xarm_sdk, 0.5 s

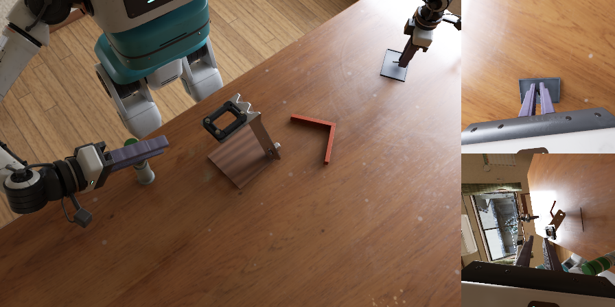R 447 -201 1076, 0 94 -33, -27 -32 -91, 25. L 447 631 785, -1 -1 -100, 67 -75 0, 11. Base. Camera 868 -302 1828, -38 25 -89, 55 83 0
right.set_servo_cartesian([447.0, -200.6, 1076.4, -110.0, 14.6, -5.3])
right.set_gripper_position(168)
left.set_servo_cartesian([446.9, 631.4, 785.0, -180.0, 0.5, 41.8])
left.set_gripper_position(72)
base.move(0.0, 0.0, 0.0)

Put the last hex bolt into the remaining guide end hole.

right.set_servo_cartesian([446.8, -200.5, 1076.3, -110.1, 14.7, -5.2])
left.set_servo_cartesian([445.7, 576.1, 837.4, -190.9, 2.4, 26.3])
left.set_gripper_position(50)
base.move(-0.1, 0.0, 0.0)
